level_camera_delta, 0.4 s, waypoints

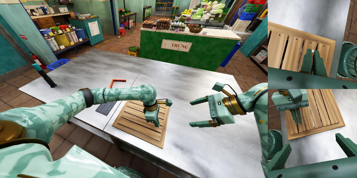R 272 369 208, -53 81 24, 42 1 91, 110. L 128 489 208, 33 89 -31, -37 -17 -91, 6. Base. Head 23 46. Camera 561, 0 72 70, 100 0 0

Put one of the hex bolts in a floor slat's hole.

L519517492497500490494 B500500501 E501500
